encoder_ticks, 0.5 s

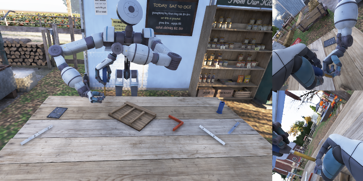R joints 76 70 -99 112 74 35 84, 608 -190 162, 18 98 8, 98 -17 -12, 0, tips 24 50 133, 28 65 135, 9 55 82. L joints 102 18 -76 108 70 -71 7, 606 -196 300, 12 10 -99, -22 97 7, 22, tips 21 -30 153, 34 -73 154, 10 -72 155. Torso joints 478. Base. Camera 1712 -74 750, -90 10 -43, 8 100 5
2917,2845,918,3317,2895,2447,3009,0,24,50,133,28,65,135,9,55,82,3203,2255,1181,3271,2848,1235,2132,22,21,-30,153,34,-73,154,10,-72,155,478,0,0,2048

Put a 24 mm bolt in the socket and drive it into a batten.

2918,2846,918,3318,2895,2447,3008,0,25,53,131,28,63,135,9,55,82,3206,2254,1183,3270,2852,1232,2132,7,24,-56,146,31,-60,148,9,-61,150,478,0,0,2048
